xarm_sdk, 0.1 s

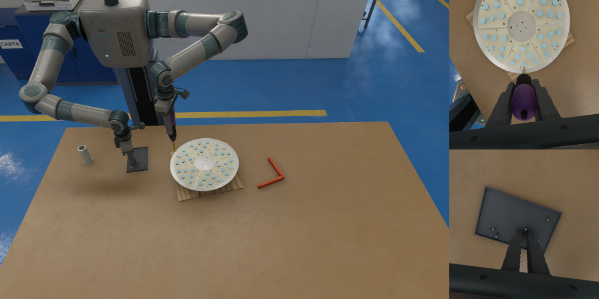R 561 63 15, 0 0 -100, 95 31 0, 11. L 568 273 234, 0 -1 -100, 97 -22 0, 35. Base. Camera 1496 468 1109, -67 2 -74, 3 100 0
right.set_servo_cartesian([560.6, 63.5, 15.0, -179.9, 0.0, 108.1])
right.set_gripper_position(72)
left.set_servo_cartesian([568.1, 273.4, 233.6, 179.9, 0.6, 77.1])
left.set_gripper_position(234)
base.move(0.0, 0.0, 0.0)

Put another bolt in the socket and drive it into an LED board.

right.set_servo_cartesian([560.5, 63.3, 14.0, -179.9, 0.0, 108.2])
right.set_gripper_position(52)
left.set_servo_cartesian([568.1, 273.3, 234.8, 179.9, 0.5, 77.1])
left.set_gripper_position(0)
base.move(0.0, 0.1, 0.0)
